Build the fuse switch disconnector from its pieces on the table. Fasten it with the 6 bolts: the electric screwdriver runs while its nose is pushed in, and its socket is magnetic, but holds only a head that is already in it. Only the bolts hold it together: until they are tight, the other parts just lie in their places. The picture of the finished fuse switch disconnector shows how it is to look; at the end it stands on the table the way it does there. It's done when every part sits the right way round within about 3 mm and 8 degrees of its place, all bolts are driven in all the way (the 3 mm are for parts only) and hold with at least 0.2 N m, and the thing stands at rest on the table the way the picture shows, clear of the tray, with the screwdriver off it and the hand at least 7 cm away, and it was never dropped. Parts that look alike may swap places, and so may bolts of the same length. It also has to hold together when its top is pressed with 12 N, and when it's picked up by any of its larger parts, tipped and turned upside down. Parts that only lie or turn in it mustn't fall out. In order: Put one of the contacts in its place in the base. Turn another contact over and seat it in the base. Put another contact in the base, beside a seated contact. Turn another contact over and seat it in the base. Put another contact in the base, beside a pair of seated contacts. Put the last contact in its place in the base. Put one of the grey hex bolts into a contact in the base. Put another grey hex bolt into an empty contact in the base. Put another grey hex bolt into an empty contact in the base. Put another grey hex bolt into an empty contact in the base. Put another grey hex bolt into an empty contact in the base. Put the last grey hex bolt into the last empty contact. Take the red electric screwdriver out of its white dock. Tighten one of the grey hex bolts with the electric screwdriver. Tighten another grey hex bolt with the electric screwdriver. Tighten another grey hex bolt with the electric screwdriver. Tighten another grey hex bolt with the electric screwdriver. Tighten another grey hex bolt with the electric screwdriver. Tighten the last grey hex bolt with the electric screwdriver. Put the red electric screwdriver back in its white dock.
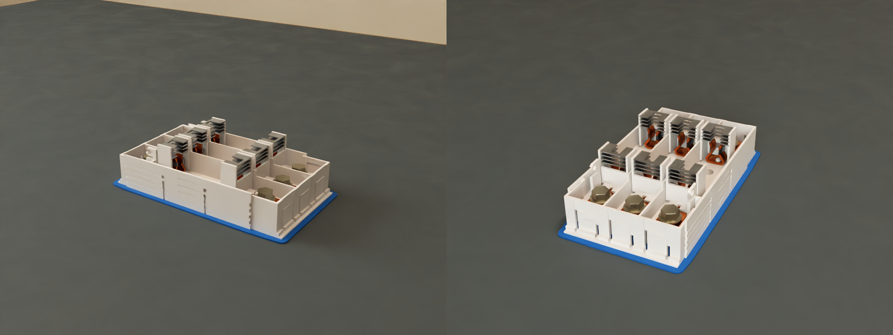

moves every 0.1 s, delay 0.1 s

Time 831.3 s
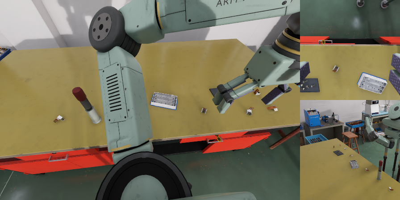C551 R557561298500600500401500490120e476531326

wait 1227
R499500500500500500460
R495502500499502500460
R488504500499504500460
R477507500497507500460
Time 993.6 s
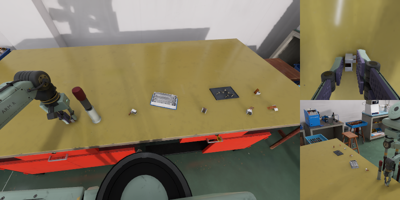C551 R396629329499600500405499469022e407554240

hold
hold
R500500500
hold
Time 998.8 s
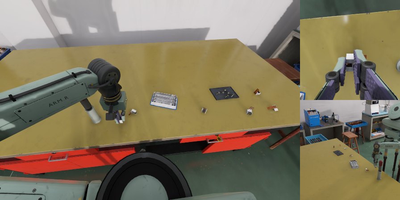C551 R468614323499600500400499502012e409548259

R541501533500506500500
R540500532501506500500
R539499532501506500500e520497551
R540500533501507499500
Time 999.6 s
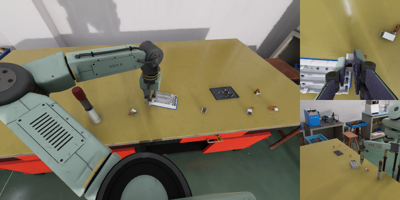C551 R501615350500600500402500520012e427547302

R521509518501504499500
R513512512
R506511506
R501508502500501500500
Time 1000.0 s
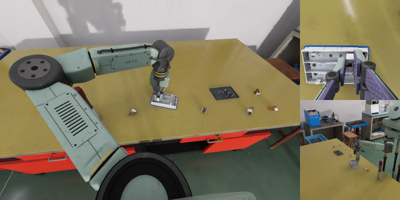C551 R509619356500600501403500524012e432550310

R500504500e501498500
hold
hold
hold
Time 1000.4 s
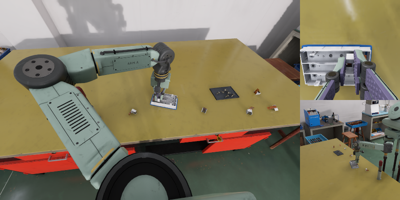C551 R509620356500600501403500525012e432549310

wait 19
R500501500
hold
R501502500500500501500
R501502500
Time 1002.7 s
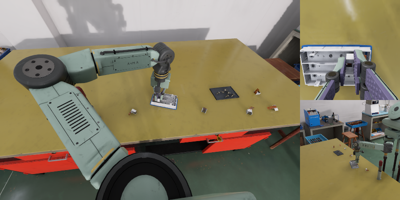C551 R509620356500600501403500525012e432549310

R500502501
R500502501
R500502500
R500503500
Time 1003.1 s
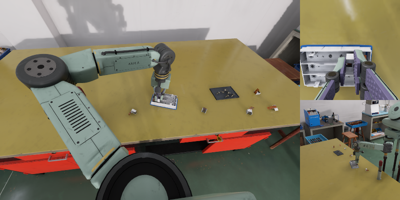C551 R510621356499600501403499525012e433550310

R500504500
R500505500
R500505500
R500504500
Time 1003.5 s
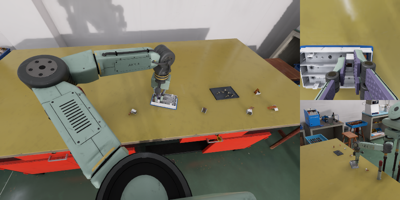C551 R510623356499600501403499525012e433551311

R500503500
R500502500
R500502500
R500502500
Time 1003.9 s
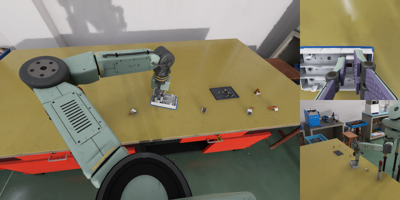C551 R510624356499600501403499525012e433551311

R500503500
R500503500
R500503500
R500500500
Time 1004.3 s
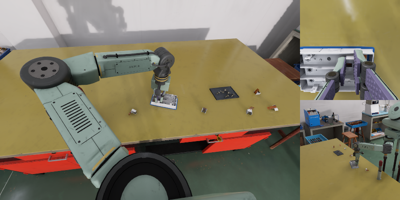C551 R510625357499600501403499525012e433552311

hold
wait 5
R499500500500500500515
R499500500500500500507
hold
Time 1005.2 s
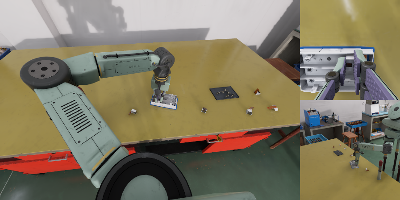C551 R509625356499600501403499525014e432552311

hold
hold
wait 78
R500499500
R500496500
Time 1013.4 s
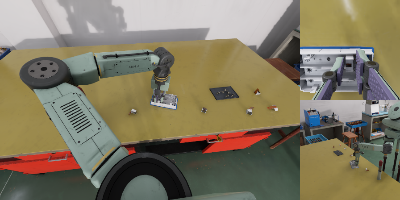C551 R509625356499600501403499525019e432552311

R501491500
R502486500499500500500
R506483499498500500500
R512484498497501501500
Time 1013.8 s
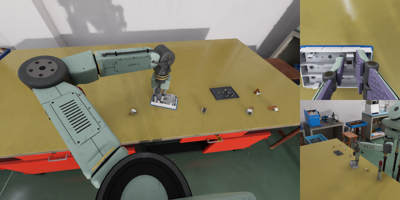C551 R510620356499600500403499525019e433550311

R521487496495502501500
R531493494492504502500e528495523
R539498493490504503512
R544501493490505503500
